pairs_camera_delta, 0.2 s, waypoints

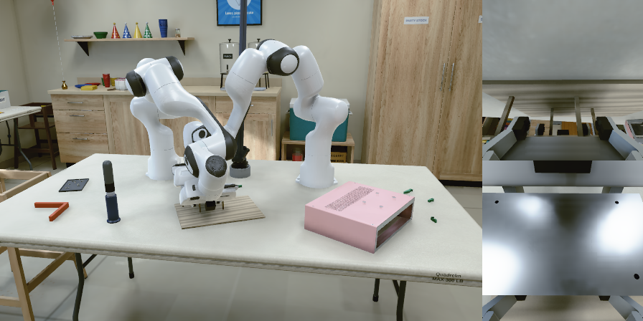R -128 155 1445, -19 50 85, 96 -9 27, 80. L -155 127 1533, 15 96 -23, 96 -9 26, 80. Camera 617, -1 -96 -29

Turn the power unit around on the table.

R: position x=-1 y=-3 z=+3 rotation rx=+0.2 ry=-0.1 rz=+0.0 | L: position x=+0 y=-3 z=-4
